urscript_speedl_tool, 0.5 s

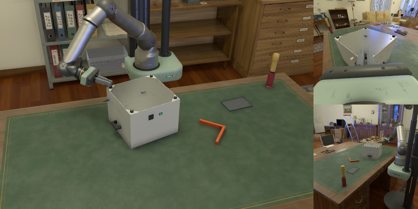R -207 847 1392, 95 20 -25, -24 -7 -97, 6. Base. Camera 1065, 1 57 82, 100 -2 0

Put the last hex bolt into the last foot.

speedl(in_tool([-0.007, -0.001, 0.001, -0.01, 0.02, 0.06]), a=5)
rq_move(255)
set_base([0.000, 0.000, 0.000])
